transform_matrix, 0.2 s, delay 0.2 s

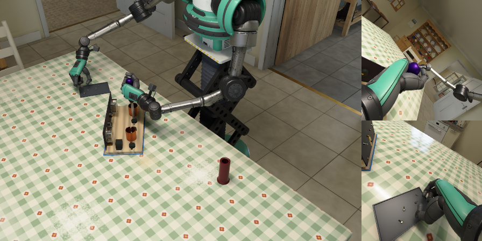R 534 -332 24, -11 27 -96, 93 38 0, 11, tips 18 29 106, 17 65 107, 6 43 74, -10 41 66, -21 39 60. L 412 -41 199, -51 -85 11, -86 49 -13, 0, tips 35 -64 103, 20 -37 69, 6 -36 69, -9 -31 64, -21 -30 63. Base. Camera 988 1220 1069, -43 -64 -63, -83 56 -1
right matrix: -0.359 0.927 -0.111 0.534 0.887 0.376 0.269 -0.332 0.291 -0.002 -0.957 0.024; gripper: 0.011; thumb: 0.018 0.029 0.106; index: 0.017 0.065 0.107; middle: 0.006 0.043 0.074; ring: -0.010 0.041 0.066; little: -0.021 0.039 0.060
left matrix: -0.056 -0.860 -0.507 0.412 0.160 0.493 -0.855 -0.041 0.986 -0.129 0.110 0.199; gripper: 0.000; thumb: 0.035 -0.064 0.103; index: 0.020 -0.037 0.069; middle: 0.006 -0.036 0.069; ring: -0.009 -0.031 0.064; little: -0.021 -0.030 0.063
base: 0.000 0.000 0.000

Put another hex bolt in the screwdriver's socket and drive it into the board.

right matrix: -0.372 0.921 -0.111 0.536 0.882 0.388 0.268 -0.336 0.290 0.002 -0.957 0.013; thumb: 0.018 0.028 0.106; middle: 0.006 0.044 0.074; little: -0.021 0.039 0.059
left matrix: -0.042 -0.862 -0.505 0.412 0.171 0.492 -0.854 -0.041 0.984 -0.122 0.127 0.195; thumb: 0.034 -0.065 0.102; index: 0.021 -0.046 0.056; middle: 0.005 -0.043 0.057; ring: -0.010 -0.041 0.054; little: -0.022 -0.040 0.048
